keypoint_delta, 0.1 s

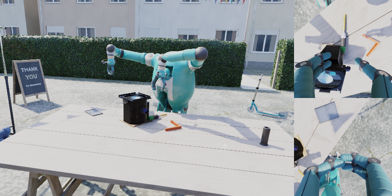R -315 288 1836, 0 100 0, -49 0 87, 0, tips 0 -4 128, 12 3 129, -12 3 130. L 96 342 1550, -13 98 -13, 73 0 -69, 58, tips 0 38 145, 12 -37 147, -12 -37 146. Base. Camera 587, 1 26 97, 100 -3 0

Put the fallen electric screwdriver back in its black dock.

R500500500t500502498i500499499m500498499 L500532500503500497497500503t500500500i500500500m500500500 B500500500
